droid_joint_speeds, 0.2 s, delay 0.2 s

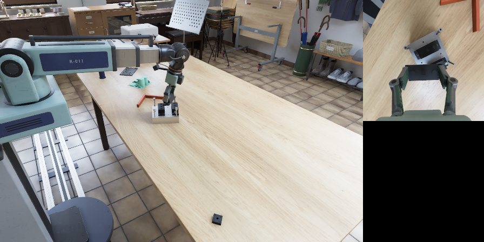R joints 9 86 70 65 10 -96 -137, 601 -50 903, -15 20 -97, 79 61 0, 66. Torso joints 680. Base. Camera 91 -935 1428, 46 70 -55, 84 -55 1

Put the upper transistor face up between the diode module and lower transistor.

[-0.08, -0.05, 0.048, 0.048, 0.02, -0.32, -0.49, 0.42, 0.000, 0.000, 0.000, 0.00]
